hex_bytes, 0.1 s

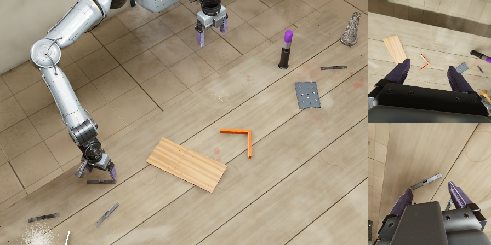R -429 1486 830, 0 100 0, 95 0 -31, 93. L 25 1125 1185, 0 100 0, 81 0 59, 94. Base. Camera 1563, -6 81 58, 100 7 0

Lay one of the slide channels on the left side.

80180080780280161E64A800800800800800800000800800800
